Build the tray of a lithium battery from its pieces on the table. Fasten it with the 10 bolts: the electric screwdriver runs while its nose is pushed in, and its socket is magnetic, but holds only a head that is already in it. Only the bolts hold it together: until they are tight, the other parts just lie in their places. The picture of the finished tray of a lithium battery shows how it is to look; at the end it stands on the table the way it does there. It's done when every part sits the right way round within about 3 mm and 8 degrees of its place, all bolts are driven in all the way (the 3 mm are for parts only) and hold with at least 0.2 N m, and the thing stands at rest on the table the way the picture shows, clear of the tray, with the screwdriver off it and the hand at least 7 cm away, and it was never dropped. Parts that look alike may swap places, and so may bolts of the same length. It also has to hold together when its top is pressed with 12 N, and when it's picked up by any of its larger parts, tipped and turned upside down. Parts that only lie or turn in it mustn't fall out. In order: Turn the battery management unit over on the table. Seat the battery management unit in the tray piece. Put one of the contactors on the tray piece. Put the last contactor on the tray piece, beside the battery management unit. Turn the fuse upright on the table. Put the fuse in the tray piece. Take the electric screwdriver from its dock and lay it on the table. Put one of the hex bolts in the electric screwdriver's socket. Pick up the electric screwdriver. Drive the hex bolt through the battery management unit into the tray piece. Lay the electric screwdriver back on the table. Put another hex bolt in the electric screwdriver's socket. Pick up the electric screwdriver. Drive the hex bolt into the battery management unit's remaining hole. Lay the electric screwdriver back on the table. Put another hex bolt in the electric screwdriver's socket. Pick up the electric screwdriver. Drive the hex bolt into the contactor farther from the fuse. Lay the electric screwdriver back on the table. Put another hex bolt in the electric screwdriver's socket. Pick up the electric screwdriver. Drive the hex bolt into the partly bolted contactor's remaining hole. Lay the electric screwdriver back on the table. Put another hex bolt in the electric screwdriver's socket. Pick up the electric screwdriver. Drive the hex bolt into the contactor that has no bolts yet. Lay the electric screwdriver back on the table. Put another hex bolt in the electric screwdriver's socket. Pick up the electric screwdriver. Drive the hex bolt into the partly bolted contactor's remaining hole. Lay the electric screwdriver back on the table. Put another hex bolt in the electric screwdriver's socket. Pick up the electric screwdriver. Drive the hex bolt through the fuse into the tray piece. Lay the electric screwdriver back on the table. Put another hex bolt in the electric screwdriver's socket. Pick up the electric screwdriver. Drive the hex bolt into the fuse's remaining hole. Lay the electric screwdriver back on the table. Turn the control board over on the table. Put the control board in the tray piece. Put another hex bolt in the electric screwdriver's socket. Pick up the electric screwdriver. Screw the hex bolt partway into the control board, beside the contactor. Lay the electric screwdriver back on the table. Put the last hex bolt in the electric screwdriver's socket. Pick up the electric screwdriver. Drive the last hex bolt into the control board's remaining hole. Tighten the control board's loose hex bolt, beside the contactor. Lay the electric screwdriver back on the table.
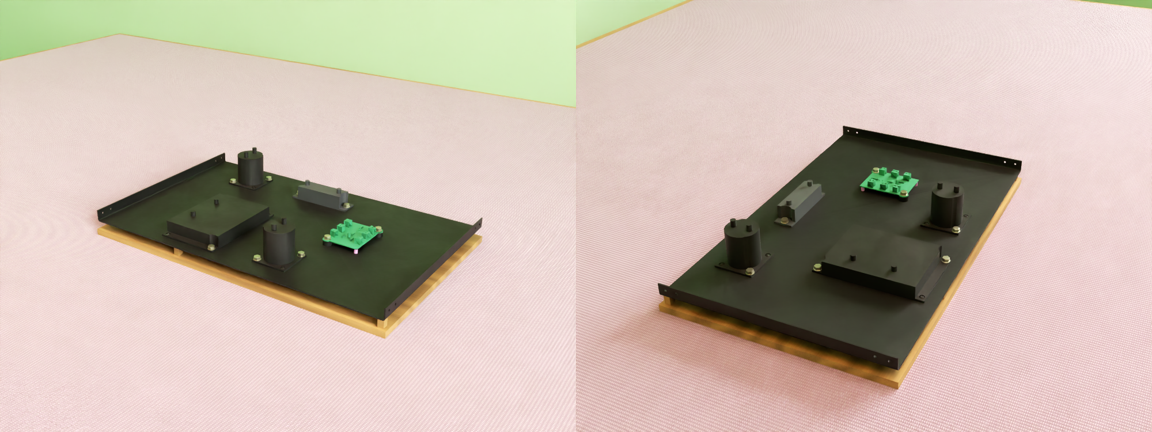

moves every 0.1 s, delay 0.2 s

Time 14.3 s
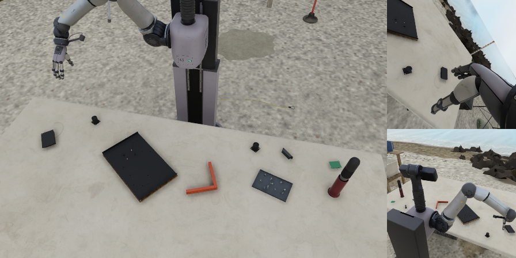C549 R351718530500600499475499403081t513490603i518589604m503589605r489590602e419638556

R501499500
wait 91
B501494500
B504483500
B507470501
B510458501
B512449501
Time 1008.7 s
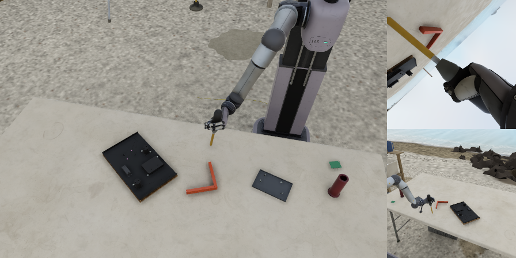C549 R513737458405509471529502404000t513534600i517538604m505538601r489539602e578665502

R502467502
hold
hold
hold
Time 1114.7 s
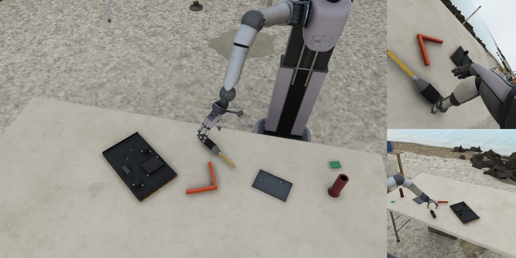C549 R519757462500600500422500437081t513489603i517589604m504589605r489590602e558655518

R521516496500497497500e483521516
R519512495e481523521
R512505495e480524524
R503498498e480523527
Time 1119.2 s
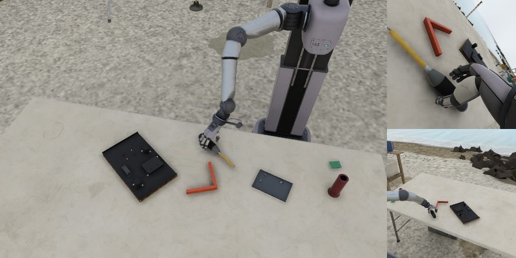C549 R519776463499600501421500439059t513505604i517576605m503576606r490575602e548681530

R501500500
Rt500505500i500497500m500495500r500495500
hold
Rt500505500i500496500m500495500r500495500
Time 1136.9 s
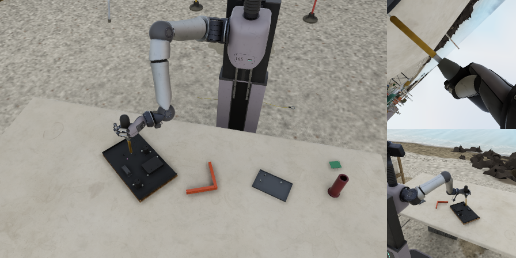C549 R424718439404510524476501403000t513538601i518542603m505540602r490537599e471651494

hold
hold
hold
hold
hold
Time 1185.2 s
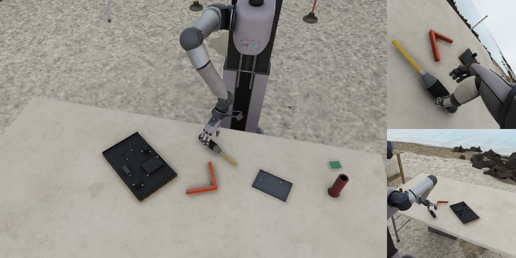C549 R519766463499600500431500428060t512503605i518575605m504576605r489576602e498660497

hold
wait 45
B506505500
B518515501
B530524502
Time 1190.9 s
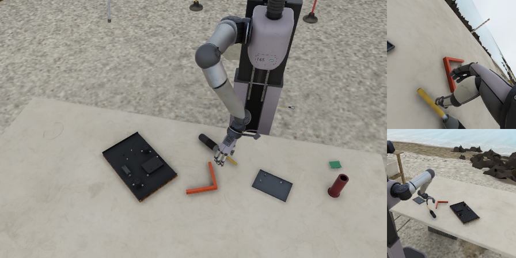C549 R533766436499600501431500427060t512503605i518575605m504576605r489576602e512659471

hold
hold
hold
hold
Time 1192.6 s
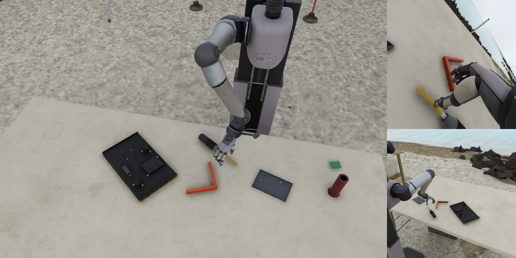C549 R533766437499600501431500427058t512495605i515585605m504548589r490551593e512660471

Rm500498494
Rm500500495r500500495
hold
hold
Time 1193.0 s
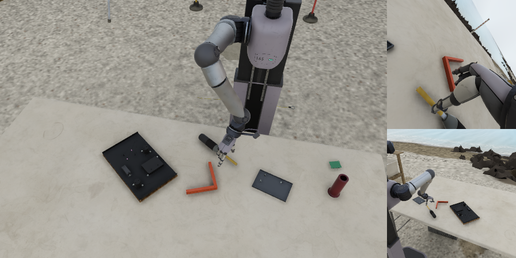C549 R533766437499600501431500427059t512490603i513587604m505536565r491533559e512660471

R502500500500505500500t501508500i500494500
R506500497500518500500t501513497i500488494
R509501495500531500500t500515491i500488492
R512501494500539500500t500513487i500488487
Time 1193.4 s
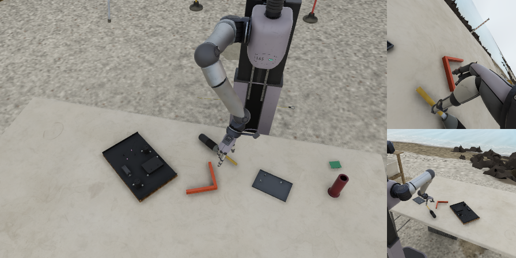C549 R533766437499600501429500430054t513494604i513584605m505537562r491534556e513660470

R513500494500541500500t500510490i500490491
R513500494500542501500t501510494i501490495
R513501495500542500500t501510498i501491499
R514501495500542500500t501513499i501488500
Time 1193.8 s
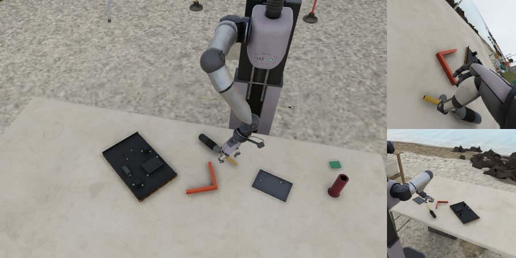C549 R537766434499600501405500468029t513511592i513567592m505537562r491534556e519666467

R514500495501541500500i501488500
R513500494501541500500i501494500
R512501495500541500500i501495500
R511501495500542500500t500504500
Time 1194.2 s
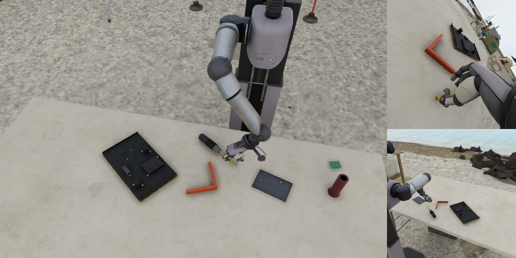C549 R542766432500600502402499517009t514523590i515554592m505537562r491534556e526674465

R511501496500542500500t500498499i501494498
R513501496500542500500t501506496i502488493m500500498r500500498
R513501497500541500500t502514492i504483489m500500497
R513501500500541500500t502515492i503487491r500500497
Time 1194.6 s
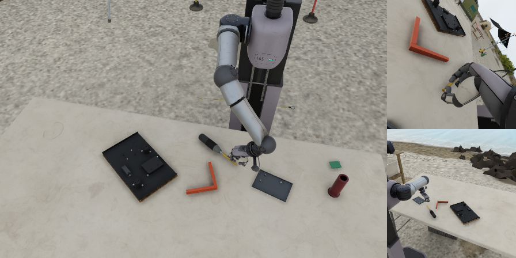C549 R547767429501600502422499563005t514526590i516549591m505537562r491534556e532683465

R511500503500541500500t499496503i498509505m500500502r500500501
R510500507500542500500t499497503i498509505m500500502
R510500508500542500500t499496503
R511501507500542500500t500498502m500500501
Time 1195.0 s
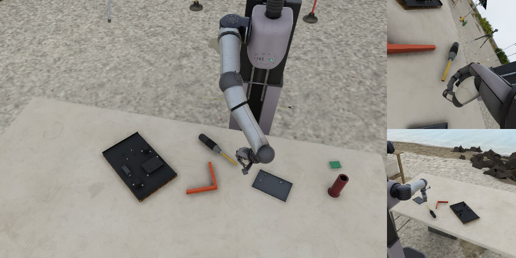C549 R551767429501600502462499592000t515531588i516544588m505537561r491534554e534689466

R512501504500542500500
R513501500500542500500
R513501496500542500500
R513500492500542500500
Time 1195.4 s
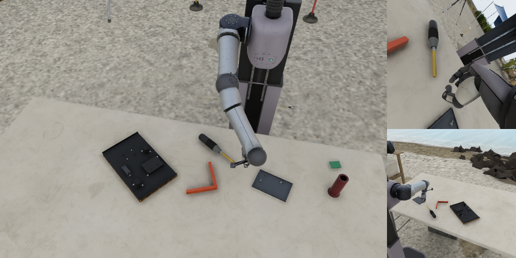C549 R555768430501600501512499599003t515528590i515550592m505537562r491534555e530690467

R513500488500542500500
R514501484500541500500
R513502480500541500500
R513501478500542500500
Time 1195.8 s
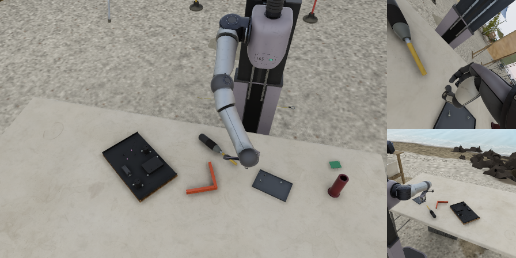C549 R558768426501600500558499581003t515528591i515550592m505537562r491534555e526692468

R512501480500542499500
R513500485500542499500
R513500490499542500500
R513499493499542500500
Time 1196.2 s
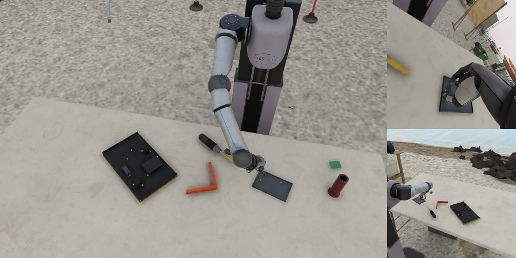C549 R562769419501600500590499543003t515528591i515550592m505537562r491534555e522693470

R513499494499542500500
R513499495500542499500
R511499496500536499500
R507499498500523499500
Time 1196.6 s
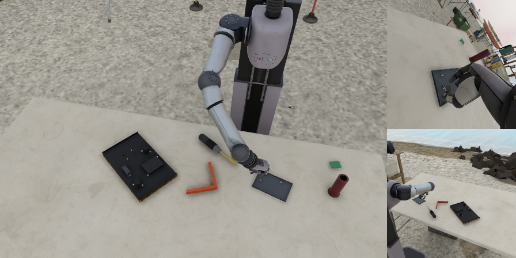C549 R566769416500600500600500494003t515528591i515550592m505537562r491534555e512688472

R503499500500511499500
hold
hold
hold
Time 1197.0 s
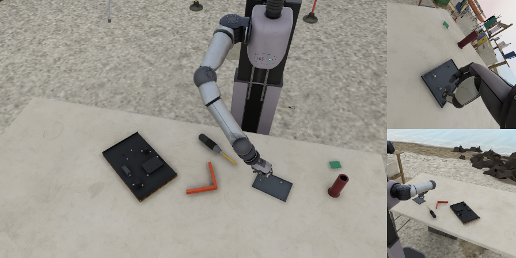C549 R567769415501600500595499468003t515528591i515550592m505537562r491534555e510685472

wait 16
R501502500500501501500
R502512498501503504500
R503523496502505507500
R504529495503506508500
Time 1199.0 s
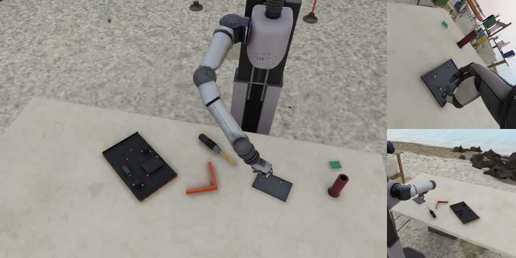C549 R567769415501600500595499467003t515528591i515550592m505537562r491534555e510685472

R505527496502505507500
R503517498501503505500
R502508500
hold
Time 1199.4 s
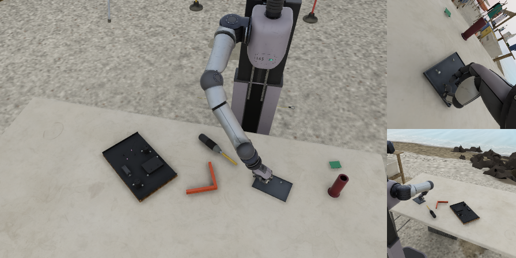C549 R568779414492600503592508461003t515528591i515550592m505537562r491534555e519690469

hold
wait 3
R500501500
R501503500
R501505500
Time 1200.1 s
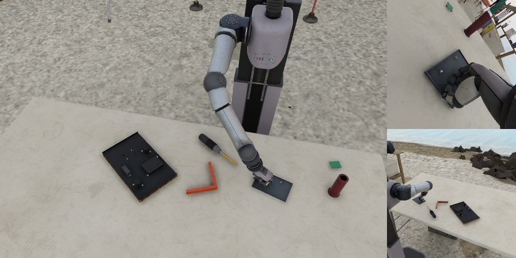C549 R568780414491600503592510461003t515528591i515550592m505537562r491534555e520690469

R501505501
R501506501
R500499501
hold
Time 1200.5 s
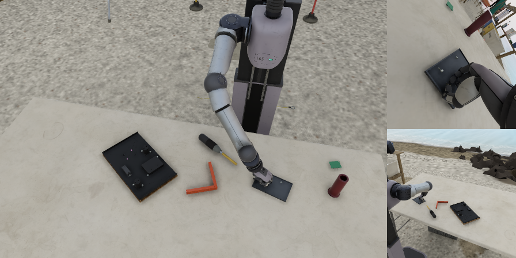C549 R568781413491600503592510461002t515528591i515549591m505537562r491534555e521691469

Ri500502502
Ri500502501
hold
hold
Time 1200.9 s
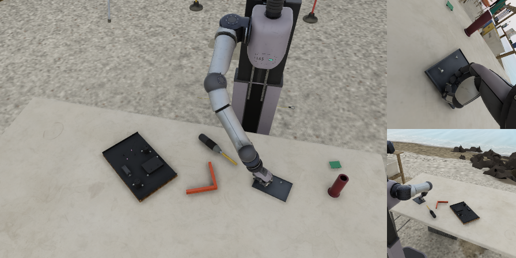C549 R568781414491600503592510461003t515528591i515550592m505537562r491534555e520691469

Ri499501501
R501499501
R501498503
R500498504
hold
Ri500500499
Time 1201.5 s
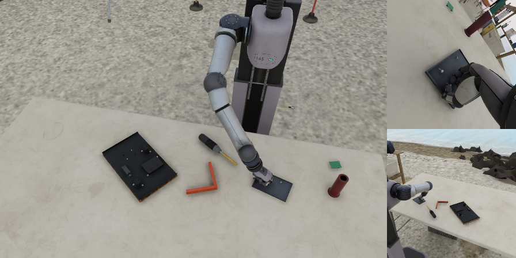C549 R568781414491600503592510461003t515528591i515551593m505537562r491534555e520690469

Ri500499499
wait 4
R500501500
R500503500
R501504500
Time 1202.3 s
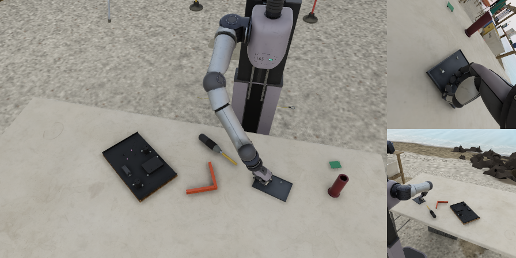C549 R568781414491600503592510461003t515528591i515550592m505537562r491534555e520690469

R501504501
R501499500
R500499501
hold
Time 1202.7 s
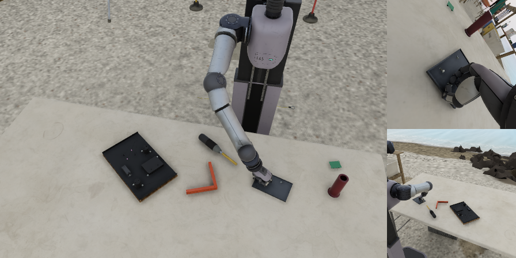C549 R568781414491600503592510461002t515528591i515549591m505537562r491534555e520691469

Ri500501501
hold
Ri500501501
hold
R501500501
R501501501
R502502501t500502500i500499501
Rt500502499i500498499
Rt500504498i500496498m500500498r500500499
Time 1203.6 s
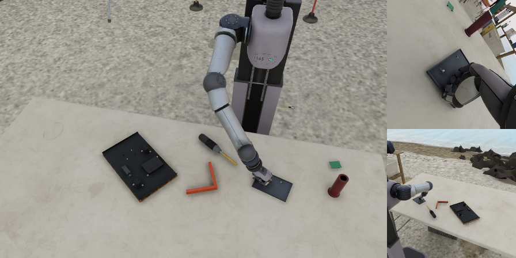C549 R568781414491600503592510461003t515528591i515550592m505537562r491534555e520690469

Rt501506497i501494497m500500497r500500497
hold
Rt500504498m500500497
Rt499497502i499503503m500500503r500500503
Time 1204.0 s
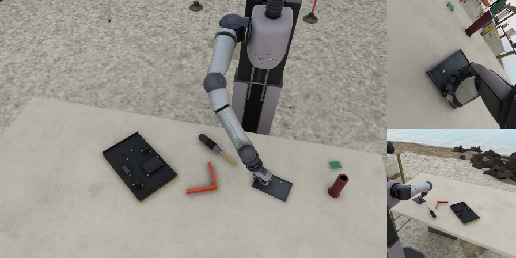C549 R568782414491600503592510461000t515533589i516545589m505537560r491534553e520691469

Rt500499501i500501501m500500503r500500503
Rt500502500i500498500m500500501r500501500
Rt501505498i501496499m500500497r500500497
Rm500500497
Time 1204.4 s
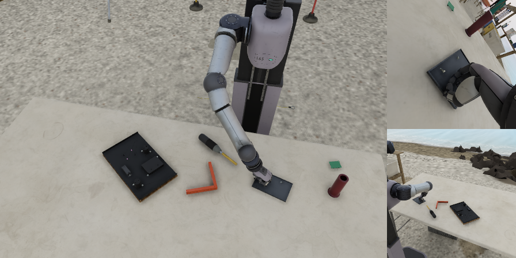C549 R568782414491600503592510461000t515532590i516545590m505536561r491534555e520691469

Rt500504498m500500497r500500498
Rt500505498i500496498m500500497r500500498
Rr500500498
Rm500500497r500500498
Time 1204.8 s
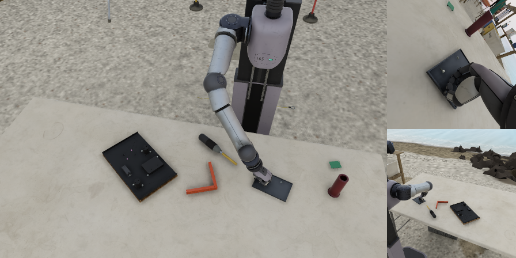C549 R568782414491600503592510461000t515533589i517544590m506537558r491534552e520691469

Rr500501498
Rm500500498r500501498
Rm500501498
Rr500501498
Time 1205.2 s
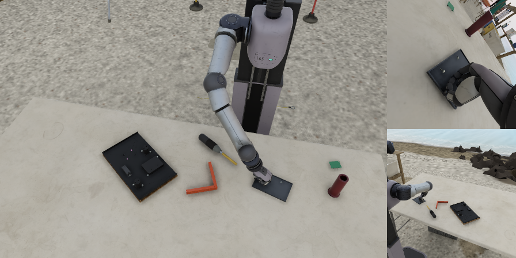C549 R568781414491600503592510461000t515533590i516544590m506537555r491534549e520691469

hold
Rt500504498r500501499
R500500500t500503498i500497499
R500498500t500502499i500498500
